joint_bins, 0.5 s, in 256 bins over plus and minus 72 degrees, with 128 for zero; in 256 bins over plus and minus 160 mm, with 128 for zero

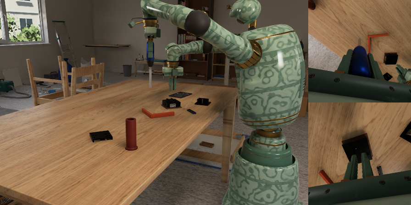R joints 105 -1 -94 74 -121 104 91, 526 62 106, 1 0 -100, -76 -66 0, 11. L joints 151 58 -117 91 -114 130 13, 502 381 320, 0 1 -100, 50 -86 -1, 34. Torso joints 210. Base. Camera -92 1522 427, 44 -87 -25, -89 -45 0

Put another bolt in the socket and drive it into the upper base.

125 155 131 147 123 131 163 18 128 128 128 128 128 128 128 0 128 128 128 128
